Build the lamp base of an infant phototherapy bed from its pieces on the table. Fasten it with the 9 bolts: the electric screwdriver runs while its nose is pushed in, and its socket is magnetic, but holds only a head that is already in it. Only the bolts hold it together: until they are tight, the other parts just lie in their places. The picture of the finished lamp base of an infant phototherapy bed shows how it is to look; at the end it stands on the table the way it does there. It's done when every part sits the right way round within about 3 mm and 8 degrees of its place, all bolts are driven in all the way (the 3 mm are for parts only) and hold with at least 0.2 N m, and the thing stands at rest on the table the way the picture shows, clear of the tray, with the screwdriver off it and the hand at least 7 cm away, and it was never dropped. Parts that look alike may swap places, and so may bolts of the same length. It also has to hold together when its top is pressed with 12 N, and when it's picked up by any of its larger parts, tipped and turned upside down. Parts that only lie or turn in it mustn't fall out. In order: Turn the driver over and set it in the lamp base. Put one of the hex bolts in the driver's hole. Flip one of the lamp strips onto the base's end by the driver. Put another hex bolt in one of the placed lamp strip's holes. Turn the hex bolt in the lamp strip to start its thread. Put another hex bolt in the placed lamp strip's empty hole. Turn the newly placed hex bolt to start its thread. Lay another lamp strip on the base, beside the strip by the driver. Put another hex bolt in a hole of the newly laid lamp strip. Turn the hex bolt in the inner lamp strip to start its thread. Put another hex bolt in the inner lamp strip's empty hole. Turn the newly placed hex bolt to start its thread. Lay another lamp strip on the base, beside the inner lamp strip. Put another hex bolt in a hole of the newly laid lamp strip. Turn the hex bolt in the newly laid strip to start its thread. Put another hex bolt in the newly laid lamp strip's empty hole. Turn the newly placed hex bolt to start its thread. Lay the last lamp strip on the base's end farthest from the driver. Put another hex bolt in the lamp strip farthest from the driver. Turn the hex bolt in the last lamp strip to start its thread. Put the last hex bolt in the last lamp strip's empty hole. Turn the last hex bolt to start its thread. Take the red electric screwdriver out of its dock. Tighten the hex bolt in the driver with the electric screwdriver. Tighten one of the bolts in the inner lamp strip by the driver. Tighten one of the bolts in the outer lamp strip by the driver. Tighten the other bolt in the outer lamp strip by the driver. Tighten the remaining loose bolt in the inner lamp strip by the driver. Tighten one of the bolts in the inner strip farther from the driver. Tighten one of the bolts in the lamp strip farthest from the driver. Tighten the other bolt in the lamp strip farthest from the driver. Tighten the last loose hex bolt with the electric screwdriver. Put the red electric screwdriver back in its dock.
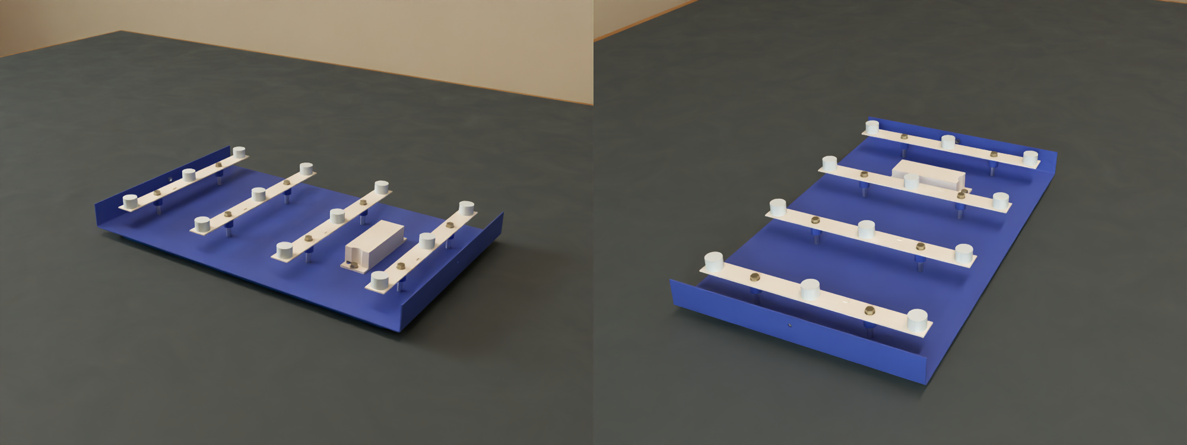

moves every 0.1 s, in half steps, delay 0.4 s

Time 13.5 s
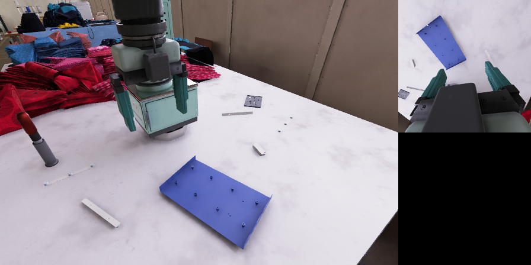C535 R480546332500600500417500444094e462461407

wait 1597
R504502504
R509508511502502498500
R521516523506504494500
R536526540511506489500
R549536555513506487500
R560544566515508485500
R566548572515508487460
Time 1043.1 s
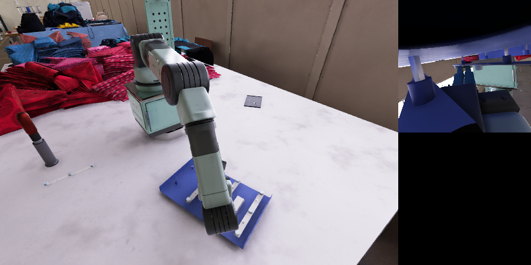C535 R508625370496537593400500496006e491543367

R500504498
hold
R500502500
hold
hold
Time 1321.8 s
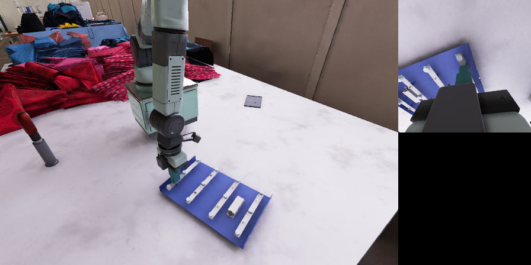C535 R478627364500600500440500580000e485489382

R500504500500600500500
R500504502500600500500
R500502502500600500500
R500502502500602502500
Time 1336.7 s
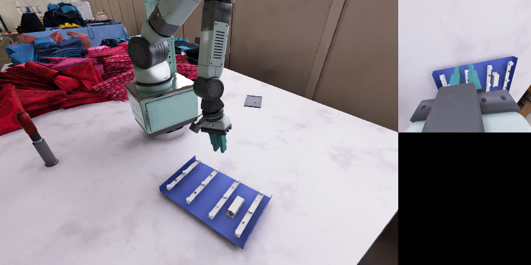C535 R519613388519598492582480446024e510478418

R579504575492478498500
R579504581490470499500
R575504583488464501500
R575504587488460503500
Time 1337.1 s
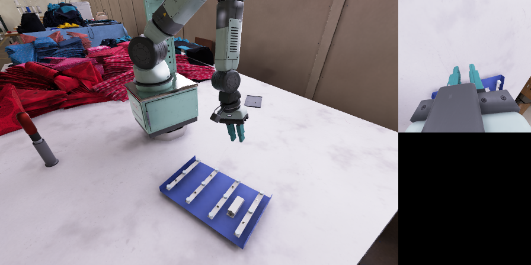C535 R539613404525596489582473450024e518479436

R567504584490460505500
R561504586490458505500
R556506590490456507500
R553510589490458507500
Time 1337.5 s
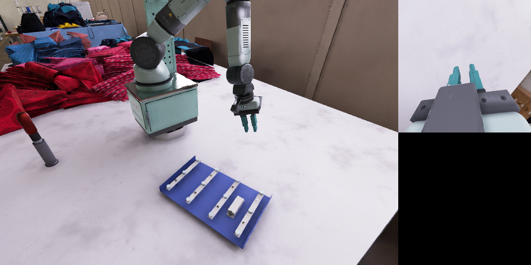C535 R553614418527596488590471468024e521481448

R552512591491458509500
R546512595493458510500
R542510599493456512500
R538514601495456512500
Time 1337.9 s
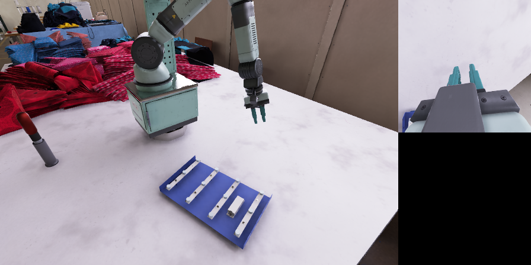C535 R566615436526596489596473498024e523483456

R536516602495456512500
R530516600497458514500
R525514608499456514500
R519516605499456514500
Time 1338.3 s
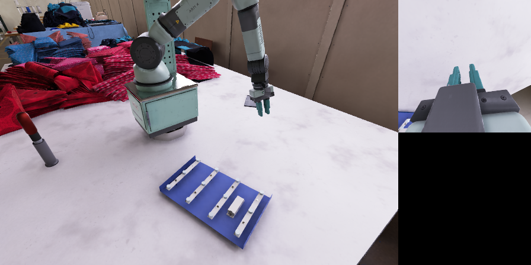C535 R575617456522597490594481529024e526488452

R515520611501454516500
R511522611503456516500
R507520607505458516500
R503520606507458516500
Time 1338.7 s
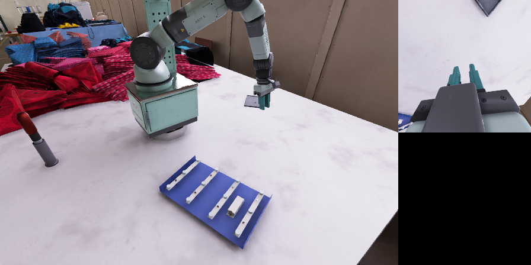C535 R582620476515599493582491556024e533498450

R502524596507462514500
R501526574505472512500
R501524552503480508500
R500520528502488504500
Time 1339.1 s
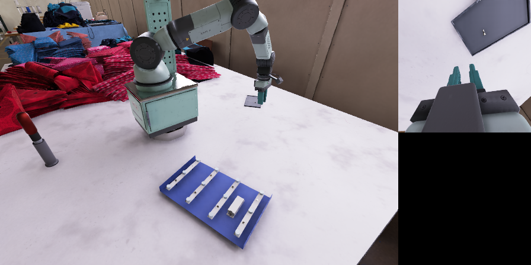C535 R584625502503600499558499582024e540516458

R499514512
hold
hold
R502500498502500500500
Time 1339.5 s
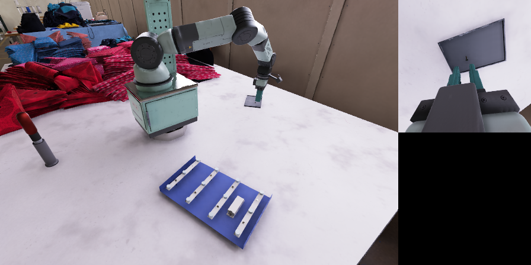C535 R584629515495600502542501591024e541526463

hold
hold
hold
hold
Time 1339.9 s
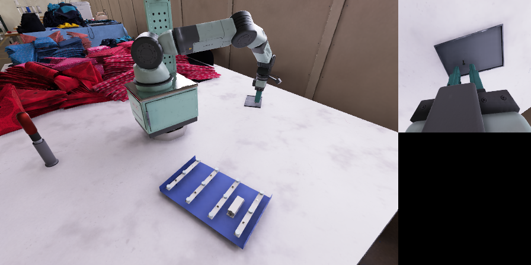C535 R584631517495600502540500592024e541528465

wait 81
R500500500500500500486
R500502500
R500506502
R500510502
R500510500
R500510500
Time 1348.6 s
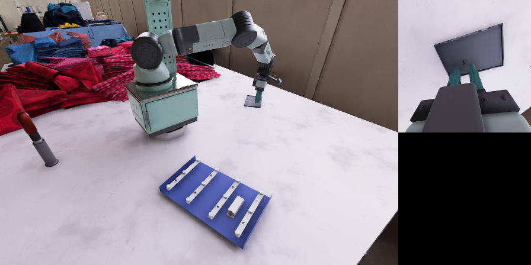C535 R584631517495600503540500592024e542528464

R500510500
R500510500
R500510498
hold
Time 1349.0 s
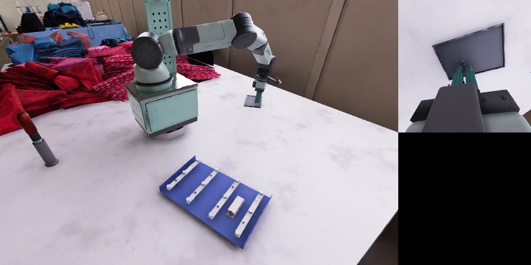C535 R584633517495600503540500592010e542530465

hold
R500500500
hold
hold
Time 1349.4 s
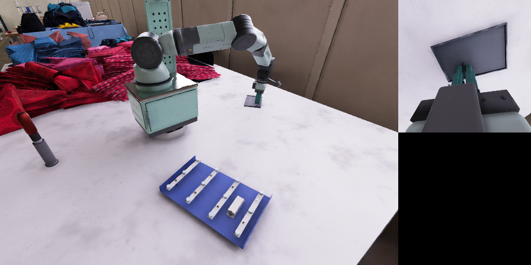C535 R584635517495600503540500592010e542531465

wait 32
R500500500500500500497
hold
R500500500500500500497
hold
hold
hold
hold
